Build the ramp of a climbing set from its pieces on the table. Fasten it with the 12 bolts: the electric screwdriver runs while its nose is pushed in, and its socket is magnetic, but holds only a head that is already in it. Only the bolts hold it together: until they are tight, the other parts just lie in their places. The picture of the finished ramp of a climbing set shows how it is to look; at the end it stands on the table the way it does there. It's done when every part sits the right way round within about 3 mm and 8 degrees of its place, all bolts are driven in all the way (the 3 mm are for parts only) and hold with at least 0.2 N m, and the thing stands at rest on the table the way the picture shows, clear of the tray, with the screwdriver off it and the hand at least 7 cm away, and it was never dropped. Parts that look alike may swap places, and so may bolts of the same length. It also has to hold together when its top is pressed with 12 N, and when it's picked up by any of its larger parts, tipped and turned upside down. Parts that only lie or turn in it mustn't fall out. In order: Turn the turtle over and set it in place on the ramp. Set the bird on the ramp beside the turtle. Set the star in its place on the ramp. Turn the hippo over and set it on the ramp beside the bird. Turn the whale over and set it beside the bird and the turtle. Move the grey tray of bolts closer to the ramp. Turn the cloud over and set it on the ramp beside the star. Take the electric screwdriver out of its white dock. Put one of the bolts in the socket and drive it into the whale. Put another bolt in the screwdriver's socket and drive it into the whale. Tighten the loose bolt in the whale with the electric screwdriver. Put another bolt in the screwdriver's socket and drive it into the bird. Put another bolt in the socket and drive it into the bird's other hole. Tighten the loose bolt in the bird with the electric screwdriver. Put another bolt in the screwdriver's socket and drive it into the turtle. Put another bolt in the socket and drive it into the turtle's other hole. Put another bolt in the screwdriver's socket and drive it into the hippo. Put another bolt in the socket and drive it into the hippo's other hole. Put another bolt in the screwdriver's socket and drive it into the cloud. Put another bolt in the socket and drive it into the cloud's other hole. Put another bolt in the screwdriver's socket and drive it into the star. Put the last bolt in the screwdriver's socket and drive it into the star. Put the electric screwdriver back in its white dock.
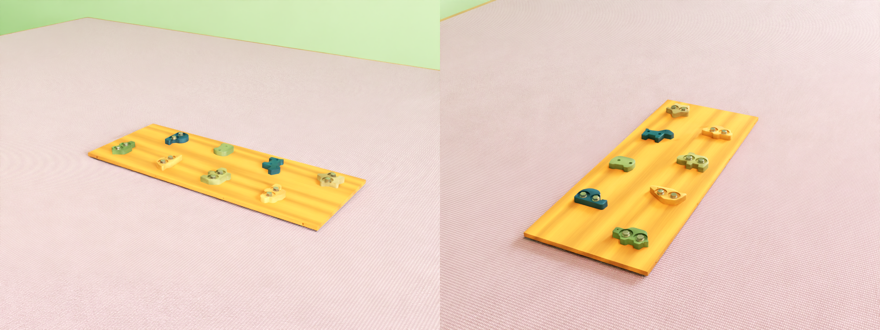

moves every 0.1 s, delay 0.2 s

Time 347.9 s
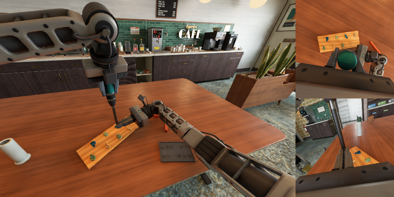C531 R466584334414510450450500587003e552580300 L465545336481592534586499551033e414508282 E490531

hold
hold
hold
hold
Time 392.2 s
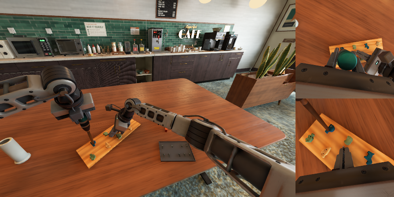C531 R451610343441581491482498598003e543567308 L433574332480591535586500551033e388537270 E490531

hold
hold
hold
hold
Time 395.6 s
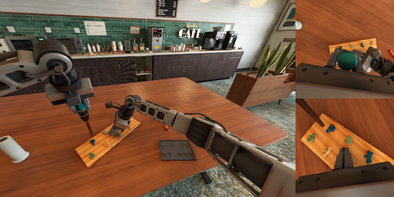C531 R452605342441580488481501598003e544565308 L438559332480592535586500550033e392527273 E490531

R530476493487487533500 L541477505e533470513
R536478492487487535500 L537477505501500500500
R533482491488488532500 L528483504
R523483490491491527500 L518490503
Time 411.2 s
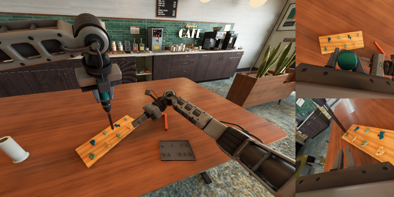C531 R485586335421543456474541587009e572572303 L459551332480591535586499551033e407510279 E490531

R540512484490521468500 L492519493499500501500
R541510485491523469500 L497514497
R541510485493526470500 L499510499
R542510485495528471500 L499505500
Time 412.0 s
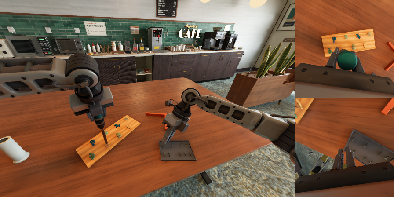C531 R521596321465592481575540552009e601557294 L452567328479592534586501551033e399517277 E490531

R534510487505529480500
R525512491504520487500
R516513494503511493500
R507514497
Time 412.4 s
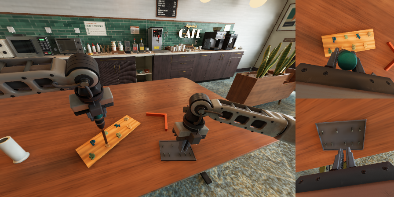C531 R537601315494600497599507511009e607553290 L452567328479592534586501551033e399517277 E490531

R501513499500501499500
hold
hold
R500500500
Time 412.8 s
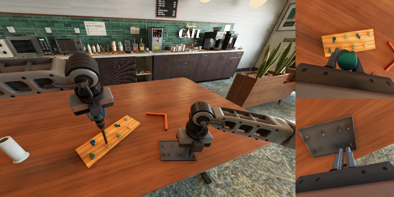C531 R542606314500600500600500501009e609554287 L452567328479592534586501551033e399517277 E490531

hold
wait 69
R500501500500501500500
R499504502500504500500 L499501500501500499500
R499507503500506500500 L499502500
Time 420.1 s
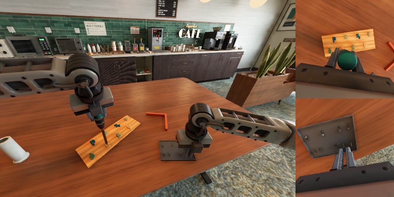C531 R542607314500600500600500501009e609554287 L452567328479592534586501551033e399517277 E490531

R499508502 L499502500
R499507500 L500502500
R500505499
hold
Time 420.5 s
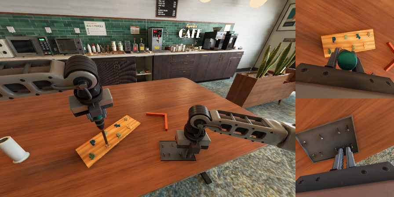C531 R541610314500600500600500495009e608555288 L452568328480591535586499551033e398518276 E490531

R500501500
R500501500500501500497
hold
R501502500500500500500
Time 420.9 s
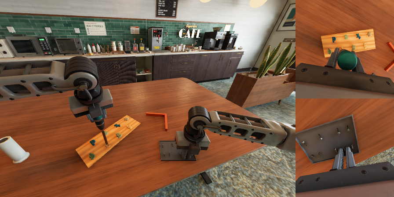C531 R541611314500600500600500495009e608556288 L452568328480591535586499551033e398518276 E490531

R501501500500500500497
R501501500500500500500
hold
R500501500500500500508
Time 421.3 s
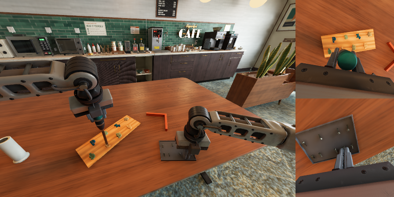C531 R541611314500600500600500495002e608556287 L452568328480591535586499551033e398518276 E490531

hold
hold
hold
R501501500500500500508
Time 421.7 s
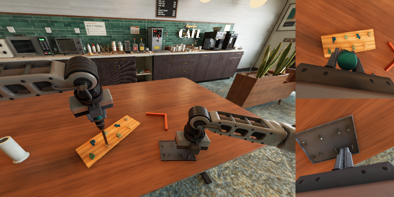C531 R541611314500600500600500495002e608556288 L452568328480591535586499551033e398518276 E490531

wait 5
Re498515496 Le499514503
hold
hold
hold
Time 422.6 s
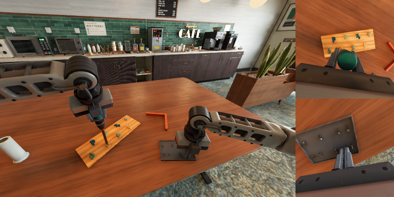C531 R541610315500600500600500495003e608558287 L452568328480592535586499551033e398520277 E490531

hold
R500500500
R500494500
R497487501500497501500
R487482506500487505500
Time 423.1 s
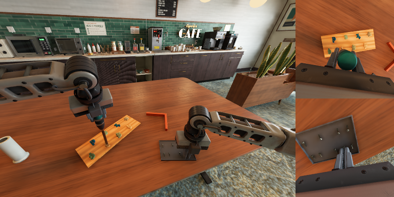C531 R541610314500600500600500495003e608559286 L452568328480591535586499551033e398522277 E490531

R475483512500478510500
R462490517500473513500
R453496520502471513500
R450498521504471513500
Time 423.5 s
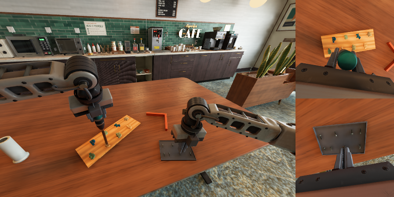C531 R533603318490599499598510518003e606558289 L452568328480591535586499551033e398522277 E490531

R451498521505472514500 L500499500
R451498521506472515500
R450498522507473515500
R450498522509474515500
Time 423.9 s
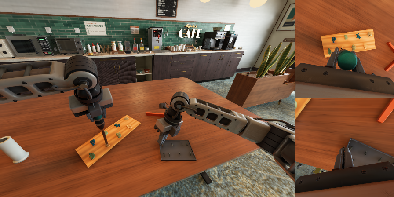C531 R512602327471596495576527559003e593562298 L452568328480591535586499551033e398522277 E490531

R450499521511474515500
R451499521512474515500
R452499521513475515500
R452498520514476516500
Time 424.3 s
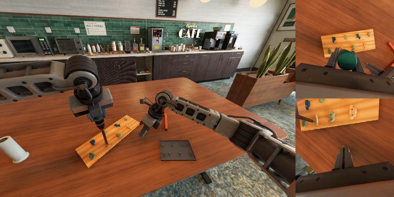C531 R489602337453588491539529587003e578566304 L452568328480591535586499551033e398522277 E490531

R452498519515477516500
R454498518516479516500
R460500517515482514500
R473507513510488509500
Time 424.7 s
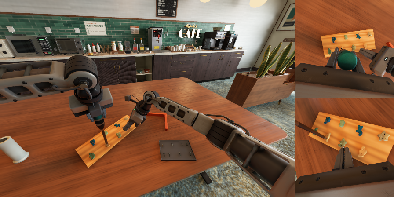C531 R468601345437577488498514599003e561567308 L452568328480591535586499551033e398522277 E490531

R486514507505495504500
R495515503
R499512501
R502510501
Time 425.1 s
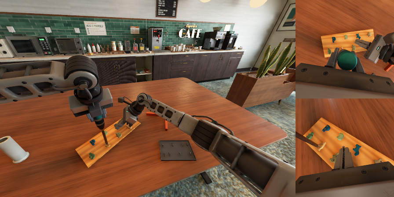C531 R458605350430571487482500598003e549568307 L452568328480591535586499551033e398522277 E490531

R503509501
R503509501
R504511501
R504512501
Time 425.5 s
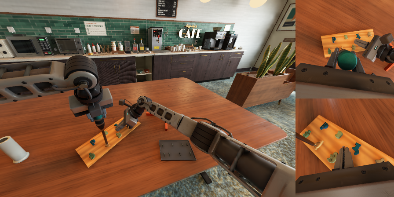C531 R458608350430570488482500598003e548570307 L452568328480591535586499551033e398522277 E490531

hold
hold
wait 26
L500500500501500500500
hold
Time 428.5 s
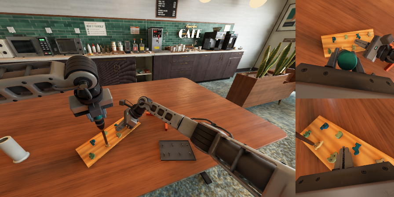C531 R458607351429569488482499598003e548570307 L452568328480591535586499551033e398522277 E490531

hold
L500501501
L500503501
L500503501
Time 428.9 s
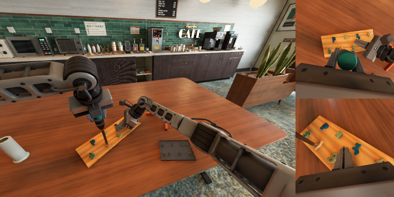C531 R458607351429569488482499598003e548570307 L452568328480591536586499551033e398522277 E490531

L500503501
hold
hold
hold
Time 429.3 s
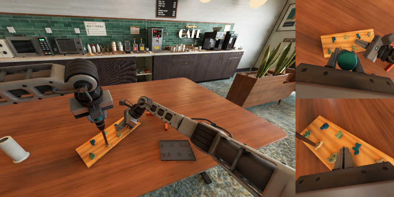C531 R458607351429569488482499598003e548570307 L452569328480591536586499551033e398522277 E490531

hold
hold
hold
Le500508502
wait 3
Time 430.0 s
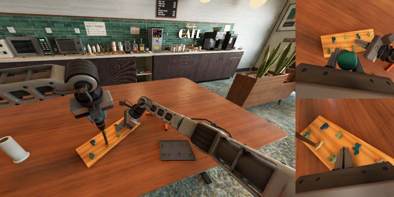C531 R458608351429569488482499598003e548570307 L452569328480591536586499551033e398524278 E490531

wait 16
L500500501499500500500
L500501502
hold
L500503501
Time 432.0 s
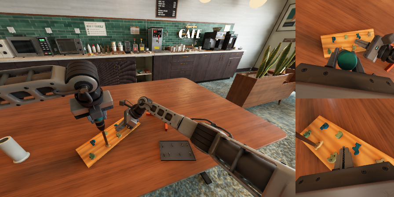C531 R458608351429569488482499598003e548570307 L452569328480591536586499551033e398525278 E490531

L500504500
L500505500
L500506501
L500507501
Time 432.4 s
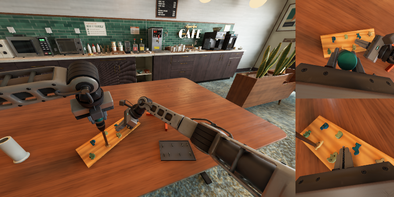C531 R458608351429569488482499598003e548570307 L452570328480591536586499551033e398525278 E490531

L499507501
hold
hold
hold
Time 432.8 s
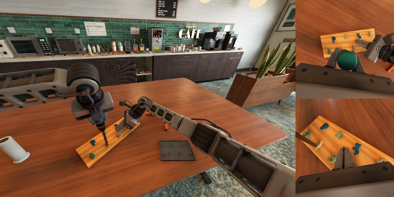C531 R458608351429569488482499598003e548570307 L452571328480591536586499551033e398526278 E490531

hold
hold
hold
hold
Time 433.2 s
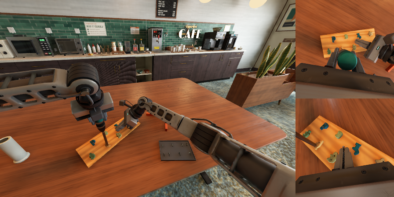C531 R458608351429569488482499598003e548570307 L452571328480591536586499551033e398526278 E490531

hold
hold
hold
L500504501
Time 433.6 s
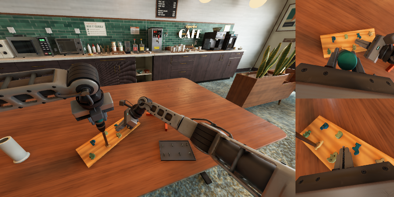C531 R458608351429569488482499598003e548570307 L452571328480591536586499551033e398526278 E490531

L500502501
L500500501
L499500501
L499500501
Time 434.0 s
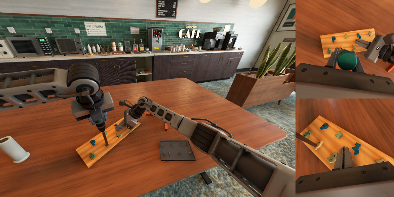C531 R458608351429569488482499598003e548570307 L452571328480591536586499551033e398526278 E490531

hold
L500500501
hold
Le501512503
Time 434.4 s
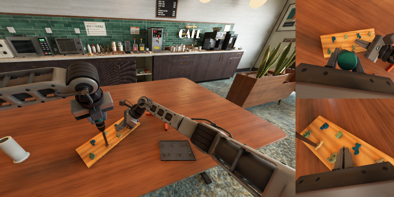C531 R458608351429569488482499598003e548570307 L452571328480591536586499551033e398526278 E490531

hold
hold
hold
L500500501499500500500
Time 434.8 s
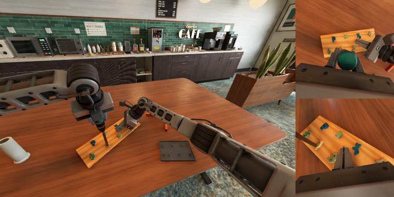C531 R458609351429569488482499598003e548570307 L452572328480591536586499551033e398530279 E490531

hold
hold
hold
hold
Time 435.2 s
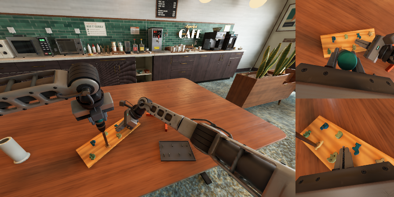C531 R458609351429569488482499598003e548570307 L452572329480591535586499551033e398529279 E490531

hold
hold
hold
hold
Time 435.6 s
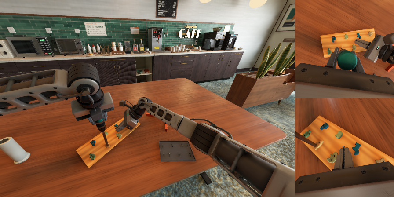C531 R458609351429569488482499598003e548570307 L452572329480591535586499551033e398529279 E490531

hold
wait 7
L500497501
R504511501 L500494501
R504507501 L500490501
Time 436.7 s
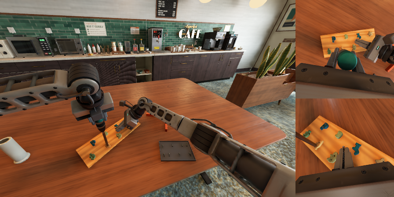C531 R458609351429569488482499598003e548570307 L452572329480591535586499551033e398529279 E490531

R504502501 L500488501
R503495500500500499500 L502481502
R502487499499498502500 L505472503e507479501
R502475495495493511500 L513467507e516471504
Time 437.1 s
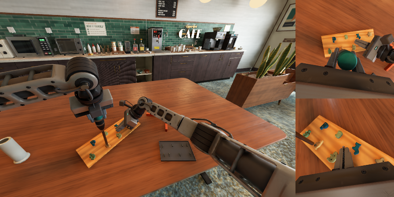C531 R458609350430570488483500598003e549570306 L452568328480592535586500551033e398528278 E490531

R506468490491488521500 L522465511e524467507
R517470483489485528500 L525466513500500501500e528468508
R526473477488484532500 L522469512
R525479475488485531500 L515478508e518484503
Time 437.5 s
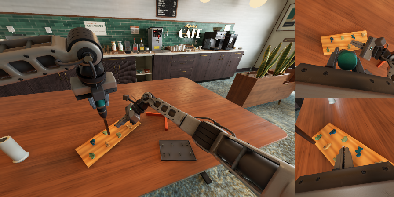C531 R460598348421557476473503596003e550570307 L457553331480592534586500551033e405515280 E490531

R517483475490488526500 L509487504501501500500
R503490480494493515500 L504494502
R492498487
R492501493
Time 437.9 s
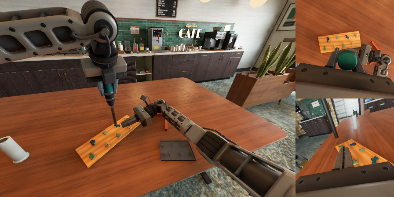C531 R470588338413513452452501588003e554578302 L464543335479591535586500550033e414507282 E490531

hold
hold
hold
hold
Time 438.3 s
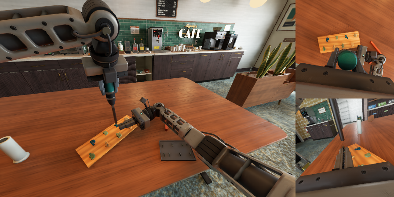C531 R467587334414508450450500587003e553580300 L465543335479591535587500550033e414507282 E490531

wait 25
R498499500
R496496499
R495494498
R495493498
R496493498
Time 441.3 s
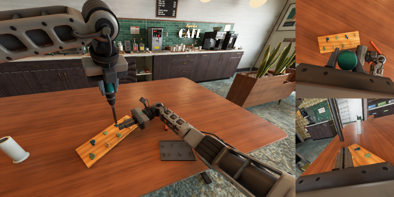C531 R467587334414509450450501587003e552580300 L465543335479591535587500550033e414507282 E490531

R498494499
R500494500
R501493500
R500492500
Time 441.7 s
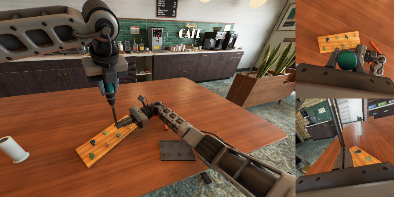C531 R465584334414509450450501587003e552580301 L465543335479591535586500550033e414507282 E490531

R500493500
R500494500
R500495500
hold
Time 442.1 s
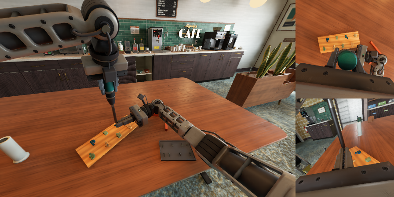C531 R465582334414510450450501587003e553579301 L465542335479591535586500550033e414507282 E490531

hold
L500503500
R500498500500500501508
hold
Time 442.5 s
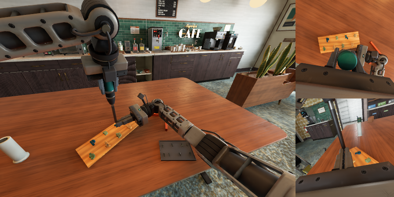C531 R465582334414509450450501587003e553579301 L465542335479591536586500550033e414507282 E490531

hold
hold
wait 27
R500499500499500501514
R500501500499500501506
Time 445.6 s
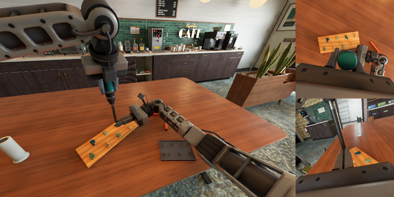C531 R465582334414509450450500587003e553579301 L465542335479591536586500550033e414507282 E490531

R500505500500500500497
R501506499
R501506500500500499497
R502505501
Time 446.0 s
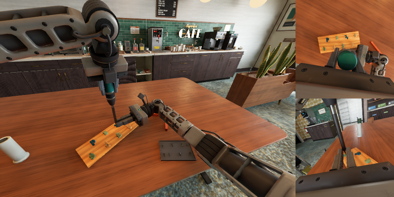C531 R465581334414508450450500587013e552579301 L465543336479591535586500550033e414507282 E490531

R504504502
R508505505500500500497
R514505508504499499500
R521503511513498494504
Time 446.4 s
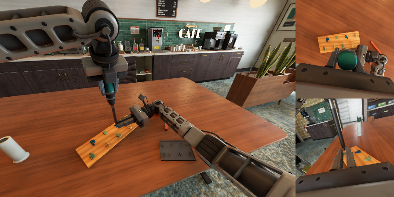C531 R466584334414509450450500587010e553580301 L465543335479591535587500550033e414507282 E490531

R527503510521497490500 L499500499
R533506504528495487500 L497502498
R538511499531492484500 L492509497
R543515494532489483500 L484518494e483507493
